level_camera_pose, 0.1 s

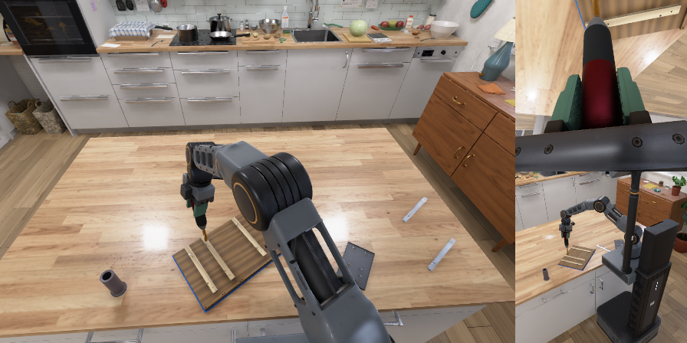R -187 603 489, -21 97 -16, 62 0 -78, 35. Base. Camera 829, 0 68 73, 100 0 0
R453651372479597484562500422035 B500500500

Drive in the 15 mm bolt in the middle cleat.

R453651372479597484562500422025
